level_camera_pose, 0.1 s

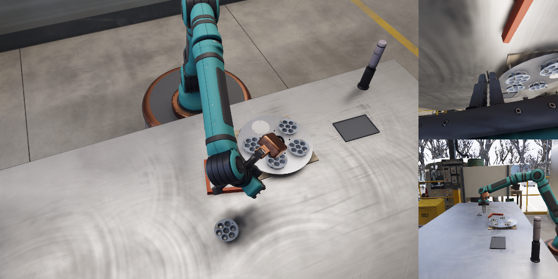R 157 964 592, 52 81 27, -50 3 86, 6. Base. Camera 1046, 0 78 63, 100 0 0
R539741398552581527450503586006 B500500500

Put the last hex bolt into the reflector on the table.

R529742388565572523463504593000
